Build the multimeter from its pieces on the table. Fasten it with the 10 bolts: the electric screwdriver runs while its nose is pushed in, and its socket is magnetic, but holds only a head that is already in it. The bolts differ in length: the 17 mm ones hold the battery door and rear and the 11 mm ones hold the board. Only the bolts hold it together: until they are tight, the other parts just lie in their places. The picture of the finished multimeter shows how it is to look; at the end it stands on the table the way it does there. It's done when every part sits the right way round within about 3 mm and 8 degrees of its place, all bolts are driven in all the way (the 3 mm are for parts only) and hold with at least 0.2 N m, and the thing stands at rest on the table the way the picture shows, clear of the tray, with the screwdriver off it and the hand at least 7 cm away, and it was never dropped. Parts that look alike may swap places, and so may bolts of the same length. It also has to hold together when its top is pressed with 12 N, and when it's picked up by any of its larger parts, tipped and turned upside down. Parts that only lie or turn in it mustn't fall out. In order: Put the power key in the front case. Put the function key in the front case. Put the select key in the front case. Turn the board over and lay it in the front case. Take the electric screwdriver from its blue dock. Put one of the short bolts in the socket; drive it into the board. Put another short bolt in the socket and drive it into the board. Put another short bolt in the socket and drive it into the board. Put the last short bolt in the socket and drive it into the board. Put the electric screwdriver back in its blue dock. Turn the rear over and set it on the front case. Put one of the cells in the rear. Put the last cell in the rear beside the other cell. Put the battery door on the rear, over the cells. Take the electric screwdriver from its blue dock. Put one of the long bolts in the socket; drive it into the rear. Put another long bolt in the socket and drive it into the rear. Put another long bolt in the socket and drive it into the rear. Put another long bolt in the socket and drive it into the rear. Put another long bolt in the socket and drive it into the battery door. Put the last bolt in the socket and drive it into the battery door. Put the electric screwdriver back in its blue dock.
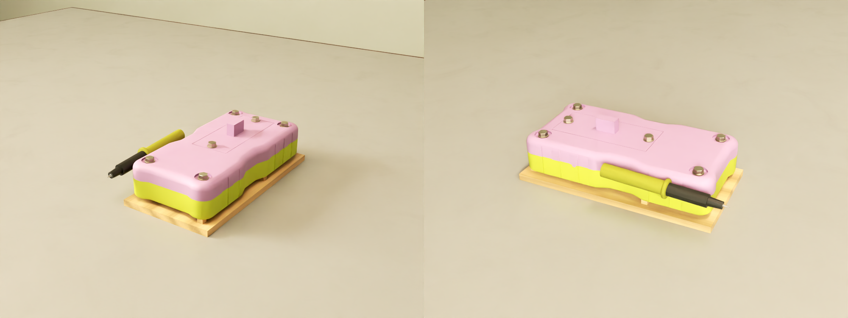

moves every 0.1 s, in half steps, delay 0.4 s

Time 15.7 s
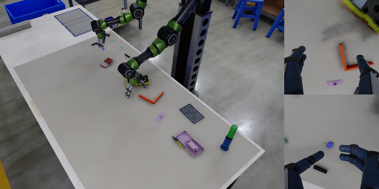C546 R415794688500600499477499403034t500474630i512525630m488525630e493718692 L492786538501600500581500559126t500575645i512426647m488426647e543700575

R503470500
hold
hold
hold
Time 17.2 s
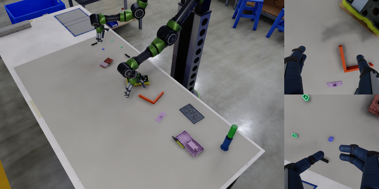C546 R413783691500600500477500403034t500474630i512525630m488525630e491719698 L490787541500600500581500559126t500575645i512426647m488426647e540700580

B500439501
B500435501
B500432501
B501431500
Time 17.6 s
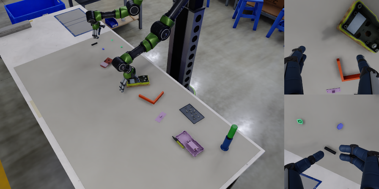C546 R402783707500600499477499403034t500474630i512525630m488525630e479719715 L478786557501600500581500559126t500575645i512426647m488426647e528700596

B501431500
B501432501
B500434501
B500437501
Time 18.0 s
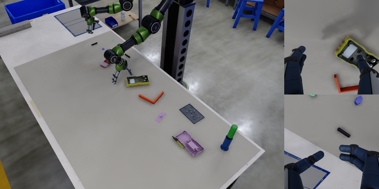C546 R386783728500600499477499403034t500474630i512525630m488525630e463719737 L463786578501600500581500559126t500575645i512426647m488426647e511700618

B500442501
B501448501
B501454500
B501461500
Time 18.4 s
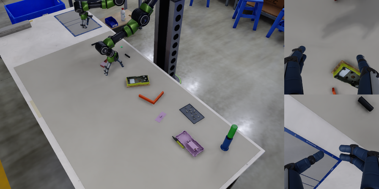C546 R368783750500600499477499403034t500474630i512525630m488525630e446719758 L446786601501600500581500559126t500575645i512426647m488426647e495700640

B500469500
B500478500
B500487500
hold
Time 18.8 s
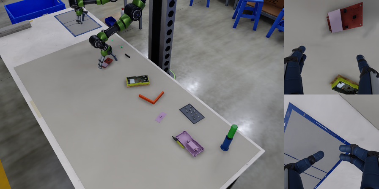C546 R356783767500600499477499403034t500474630i512525630m488525630e434719774 L434786617501600499581500559126t500575645i512426647m488426647e484700656

hold
hold
hold
hold
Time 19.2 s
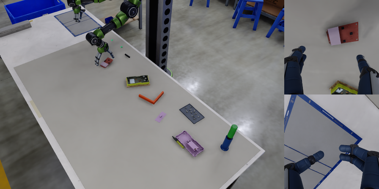C546 R351783774500600499477499403034t500474630i512525630m488525630e431719779 L429786624501600499581500559126t500575645i512426647m488426647e480700661

hold
hold
hold
hold
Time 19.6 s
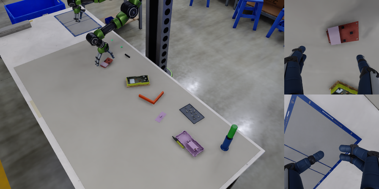C546 R352783773500600500477499403034t500474630i512525630m488525630e431719779 L429786623501600500581500559126t500575645i512426647m488426647e480700661

hold
hold
hold
hold
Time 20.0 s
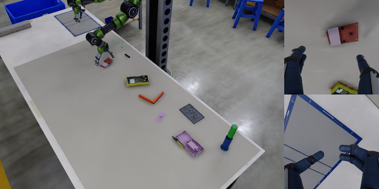C546 R351783773500600499477499403034t500474630i512525630m488525630e430719779 L429786624501600500581500559126t500575645i512426647m488426647e480700661

hold
R507500495500496500500t500501500
R515500484500490500500t500506498i500496499m500496499
R530504462500478500500t500513493i500491496m500491496
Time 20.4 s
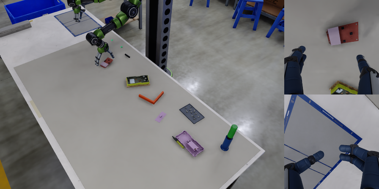C546 R351783773500600499477499403034t500474630i512525630m488525630e430719779 L429786623501600500581500559126t500575645i512426647m488426647e480700661

R545510436502464501500t500519489i500485494m500485494
R558514416502452501500t500514492
R567514408502444501500t500492506i500504504m500504504
R574512406500442503500
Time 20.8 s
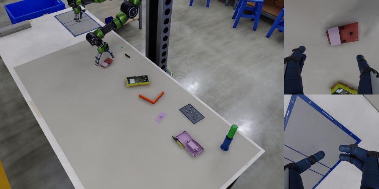C546 R353784771500600499483499402024t500480627i512521629m488521629e433720778 L429786623501600500581500559126t500575645i512426647m488426647e480700661

R577510405500440503500
R578512404499440502500i500503501m500503501
R575514401500440500500
R574518403500440500500
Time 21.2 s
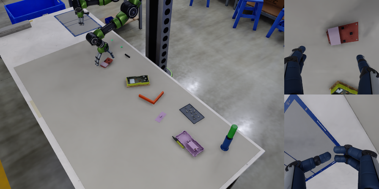C546 R364786755499600501514501401017t500483627i512517629m488517629e443723777 L429786623501600500581500559126t500575645i512426647m488426647e480700661

R572518404500442500500
R573516407500442500500
R574514406499442502500
R577516405499440502500
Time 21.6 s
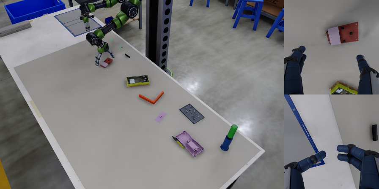C546 R376789738498600501548502412024t500479629i512520631m488520631e452725776 L429786623501600500581500559126t500575645i512426647m488426647e480700661

R578520406500440500500
R580522405500440500500
R580520405500440500500
R576516402500442500500
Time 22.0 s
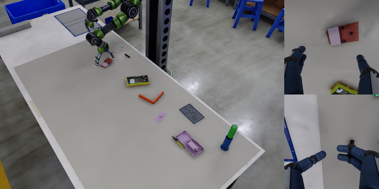C546 R391792719497600501579503438025t500479629i512520631m488520631e458726776 L429786623501600500581500559126t500575645i512426647m488426647e480700661

R572512402499442502500
R566512407499444502500
R561516418500448500500
R549518437498460499500
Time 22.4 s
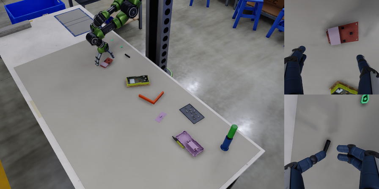C546 R403795704496600501594504466025t500479629i512520631m488520631e460725773 L429786623501600500581500559126t500575645i512426647m488426647e480700661

R535520462498476499500
R518516481498488499500
hold
hold
